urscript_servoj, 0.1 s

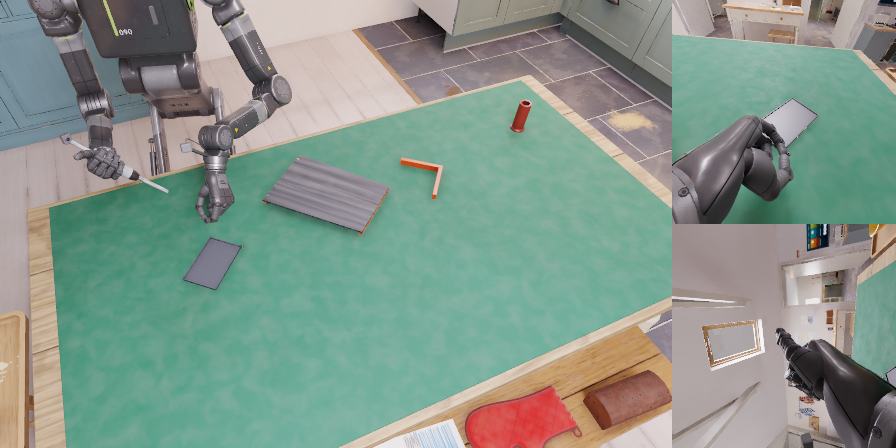R joints 7 -1 -14 93 154 -28 -23, 496 -39 1041, 17 65 74, 98 -20 -5, 0, tips 65 95 80, 22 40 71, 5 38 71, -11 35 68, -28 43 72. L joints 27 26 -34 96 16 -62 86, 557 134 815, 25 -57 -79, -83 -55 14, 0, tips 19 -41 105, 20 -53 107, 7 -45 63, -10 -43 56, -22 -41 51. Torso joints 309. Base. Camera 1472 370 1826, -64 9 -76, 14 99 1
servoj([0.1262, -0.0254, -0.2517, 1.6297, 2.6828, -0.4929, -0.3981]) # right
rq_move(255) # right
set_thumb([0.065, 0.095, 0.080]) # right
set_index([0.022, 0.040, 0.071]) # right
set_middle([0.005, 0.038, 0.071]) # right
set_ring([-0.011, 0.035, 0.068]) # right
set_little([-0.028, 0.043, 0.072]) # right
servoj([0.4682, 0.4471, -0.5960, 1.6774, 0.2795, -1.0799, 1.4980]) # left
rq_move(255) # left
set_thumb([0.019, -0.041, 0.105]) # left
set_index([0.020, -0.053, 0.107]) # left
set_middle([0.007, -0.045, 0.063]) # left
set_ring([-0.010, -0.043, 0.056]) # left
set_little([-0.022, -0.041, 0.051]) # left
set_torso([0.309])
set_base([0.000, 0.000, 0.0000])

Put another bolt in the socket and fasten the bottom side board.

servoj([0.1261, -0.0257, -0.2527, 1.6325, 2.6824, -0.4891, -0.3974]) # right
set_thumb([0.064, 0.095, 0.080]) # right
set_index([0.022, 0.041, 0.067]) # right
set_middle([0.005, 0.041, 0.065]) # right
set_ring([-0.012, 0.038, 0.064]) # right
set_little([-0.028, 0.043, 0.070]) # right
servoj([0.4278, 0.5674, -0.6378, 1.6982, 0.5638, -0.8356, 1.2978]) # left
set_thumb([0.021, -0.054, 0.096]) # left
set_index([0.021, -0.042, 0.099]) # left
set_ring([-0.011, -0.043, 0.056]) # left
set_little([-0.021, -0.041, 0.052]) # left
